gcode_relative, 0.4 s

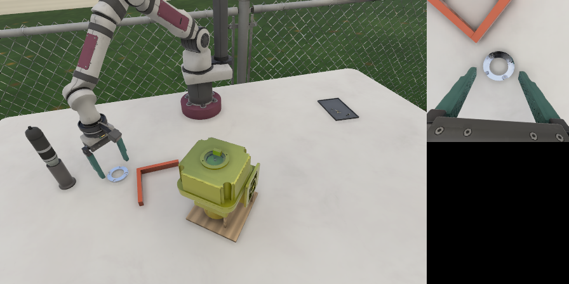R 299 -328 39, -1 2 -100, 64 -77 -2, 76. Camera 866 -125 561, -74 15 -65, 22 97 -4

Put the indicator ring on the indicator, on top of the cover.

G91 G1 X2.3 Y2.0 Z4.4 A-6.0 B6.0 C-9.0 S75.8
